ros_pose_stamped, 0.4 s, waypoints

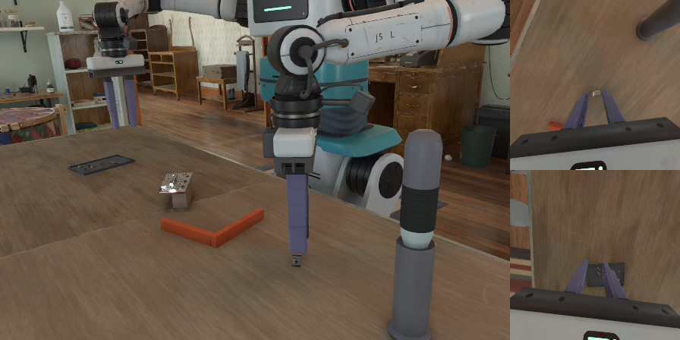R 469 -240 121, 0 0 -100, 100 0 0, 35. L 459 416 42, -1 0 -100, 72 69 -1, 35. Base. Camera 829 835 323, -55 -78 -30, -81 59 -5
right_pose: {position: {x: 0.4689, y: -0.2399, z: 0.1212}, orientation: {x: -0.708, y: -0.706, z: -0.002, w: 0.000}}
right_gripper: {position: 0.0348}
left_pose: {position: {x: 0.4590, y: 0.4160, z: 0.0418}, orientation: {x: -0.391, y: -0.920, z: 0.003, w: 0.003}}
left_gripper: {position: 0.0347}
base: {forward: 0.0000, left: 0.0000, turn_left: 0.000}

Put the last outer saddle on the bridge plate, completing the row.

right_pose: {position: {x: 0.4690, y: -0.2398, z: 0.1215}, orientation: {x: -0.708, y: -0.706, z: -0.002, w: 0.000}}
left_pose: {position: {x: 0.4560, y: 0.4203, z: 0.0122}, orientation: {x: -0.383, y: -0.924, z: 0.000, w: 0.000}}
base: {forward: -0.0001, left: 0.0000, turn_left: 0.000}
